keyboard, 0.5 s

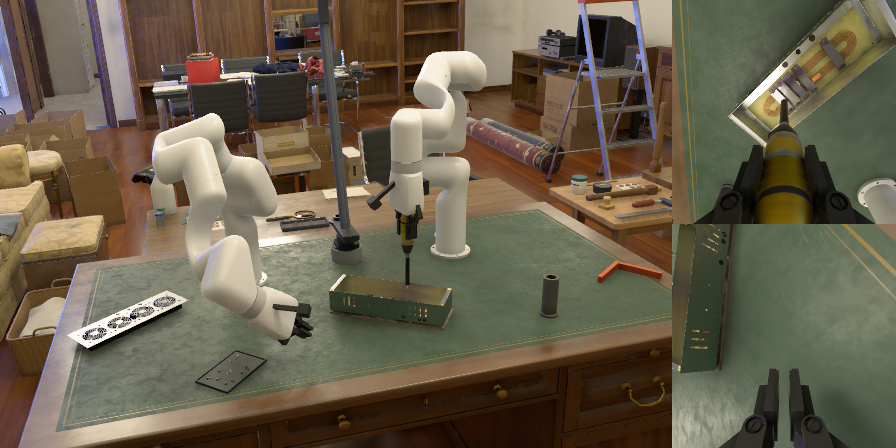R -120 782 1357, 63 68 37, -21 62 -76, 8. L 150 603 1530, 0 100 0, -42 0 91, 33. Camera 856, -2 36 93, 100 5 0

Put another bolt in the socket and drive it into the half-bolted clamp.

R> a79 r1 s19 i12 e30 j28 L> d25 f42 w28 x33
